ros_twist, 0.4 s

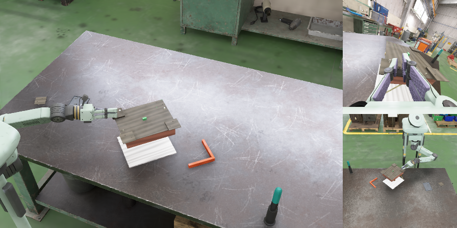R 703 -207 216, 53 -84 -13, -77 -54 34, 11. Base. Camera -396 -983 1448, 66 29 -69, 39 -92 -1

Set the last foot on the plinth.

twist: {linear: {x: 0.000, y: 0.000, z: 0.049}, angular: {x: 0.00, y: 0.00, z: 0.00}}
gripper: {position: 0.011}
cmd_vel: {linear: {x: 0.000, y: 0.000}, angular: {z: 0.000}}
